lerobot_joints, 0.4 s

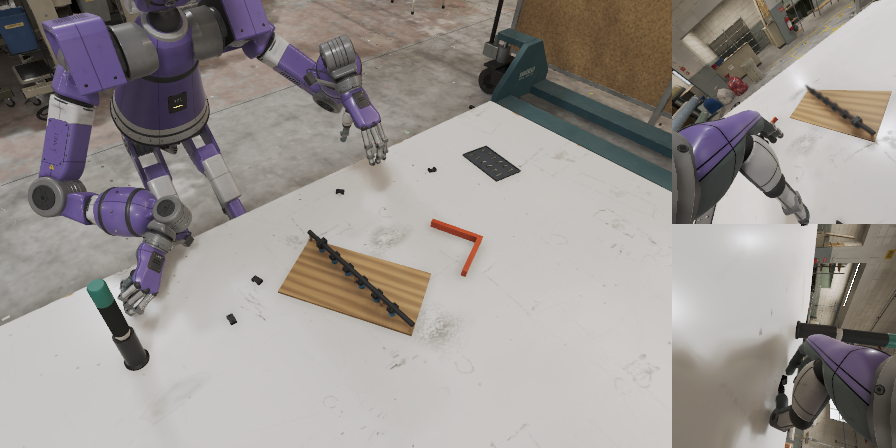R joints 43 37 -40 111 -29 -105 25, 445 -349 764, -17 -82 -55, 97 -22 3, 19, tips 17 23 106, 17 70 108, 6 44 74, -10 40 66. L joints 62 40 -7 125 40 -107 27, 500 261 948, 0 0 -100, -100 0 0, 96, tips 15 12 123, 21 -106 124, 4 -106 125, -13 -107 122. Torso joints 369. Base. Camera 1214 -354 1596, -57 44 -69, 61 80 1
{"right_j1.pos": 43.2, "right_j2.pos": 36.8, "right_j3.pos": -40.0, "right_j4.pos": 110.9, "right_j5.pos": -29.4, "right_j6.pos": -105.0, "right_j7.pos": 25.1, "right_grip.pos": 20, "right_thumb_x.pos": 16.6, "right_thumb_y.pos": 23.3, "right_thumb_z.pos": 106.3, "right_index_x.pos": 16.8, "right_index_y.pos": 70.4, "right_index_z.pos": 108.0, "right_middle_x.pos": 6.4, "right_middle_y.pos": 43.8, "right_middle_z.pos": 74.0, "right_ring_x.pos": -10.3, "right_ring_y.pos": 40.4, "right_ring_z.pos": 65.7, "left_j1.pos": 61.8, "left_j2.pos": 39.8, "left_j3.pos": -6.9, "left_j4.pos": 124.9, "left_j5.pos": 40.3, "left_j6.pos": -106.9, "left_j7.pos": 27.5, "left_grip.pos": 100, "left_thumb_x.pos": 15.0, "left_thumb_y.pos": 12.0, "left_thumb_z.pos": 123.1, "left_index_x.pos": 21.1, "left_index_y.pos": -105.7, "left_index_z.pos": 124.2, "left_middle_x.pos": 4.0, "left_middle_y.pos": -106.2, "left_middle_z.pos": 125.3, "left_ring_x.pos": -12.6, "left_ring_y.pos": -106.9, "left_ring_z.pos": 121.5, "t1.pos": 368.8, "forward.pos": 0.0, "left.pos": 0.0, "turn_left.pos": 0.0}

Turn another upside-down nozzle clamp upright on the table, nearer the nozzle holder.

{"right_j1.pos": 41.9, "right_j2.pos": 35.6, "right_j3.pos": -38.4, "right_j4.pos": 110.7, "right_j5.pos": -30.8, "right_j6.pos": -104.1, "right_j7.pos": 23.9, "right_grip.pos": 10, "right_thumb_x.pos": 17.3, "right_thumb_y.pos": 29.1, "right_thumb_z.pos": 105.2, "right_index_x.pos": 17.9, "right_index_y.pos": 64.4, "right_index_z.pos": 106.0, "right_middle_x.pos": 6.4, "right_middle_y.pos": 43.8, "right_middle_z.pos": 71.0, "right_ring_x.pos": -10.4, "right_ring_y.pos": 40.4, "right_ring_z.pos": 62.7, "left_j1.pos": 61.8, "left_j2.pos": 39.8, "left_j3.pos": -6.9, "left_j4.pos": 124.9, "left_j5.pos": 40.3, "left_j6.pos": -106.9, "left_j7.pos": 27.5, "left_grip.pos": 100, "left_thumb_x.pos": 15.0, "left_thumb_y.pos": 12.0, "left_thumb_z.pos": 123.1, "left_index_x.pos": 21.1, "left_index_y.pos": -105.7, "left_index_z.pos": 124.2, "left_middle_x.pos": 4.0, "left_middle_y.pos": -106.2, "left_middle_z.pos": 125.3, "left_ring_x.pos": -12.6, "left_ring_y.pos": -106.9, "left_ring_z.pos": 121.5, "t1.pos": 368.9, "forward.pos": 0.1, "left.pos": 0.1, "turn_left.pos": 0.0}
